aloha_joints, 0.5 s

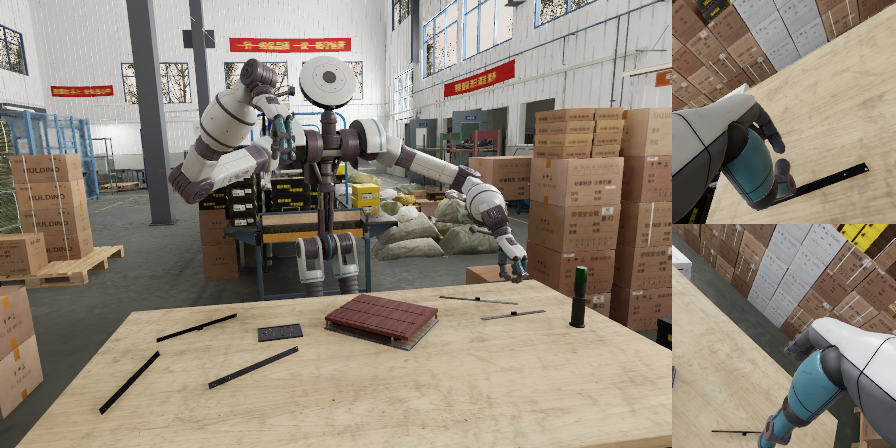R joints 67 57 -22 112 63 -105 31, 619 -386 604, 0 0 -100, 100 0 0, 119, tips 21 -13 152, 30 130 154, 6 130 155. L joints 46 63 -57 96 43 -42 38, 696 405 126, 8 -2 -100, -99 7 -8, 3, tips 25 -40 131, 27 -73 133, 8 -54 90. Torso joints 569. Base. Camera 1761 -704 630, -91 38 -19, 39 92 -3
[0.797, 1.091, -0.998, 1.678, 0.747, -0.731, 0.669, 0.02, 0.025, -0.040, 0.131, 0.027, -0.073, 0.133, 0.008, -0.054, 0.090, 1.177, 0.994, -0.390, 1.953, 1.107, -1.834, 0.549, 1.00, 0.021, -0.013, 0.152, 0.030, 0.130, 0.154, 0.006, 0.130, 0.155, 0.569, 0.000, 0.000, 0.000]

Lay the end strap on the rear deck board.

[0.742, 1.044, -1.035, 1.534, 0.694, -0.573, 0.658, 0.07, 0.024, -0.037, 0.134, 0.027, -0.079, 0.135, 0.008, -0.054, 0.093, 1.182, 0.994, -0.387, 1.955, 1.108, -1.837, 0.550, 1.00, 0.021, -0.013, 0.152, 0.030, 0.130, 0.154, 0.006, 0.130, 0.155, 0.568, 0.000, 0.000, 0.000]
